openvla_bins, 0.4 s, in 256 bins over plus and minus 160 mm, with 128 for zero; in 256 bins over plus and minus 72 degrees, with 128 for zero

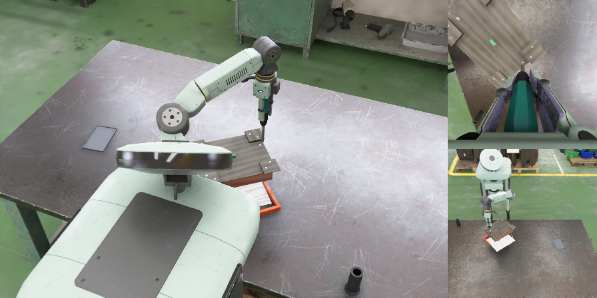R 134 -123 1739, 1 73 69, 40 -63 66, 27. Base. Camera 1448, -1 -73 -69

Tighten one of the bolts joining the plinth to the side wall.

128 125 127 129 173 170 0 128 128 128
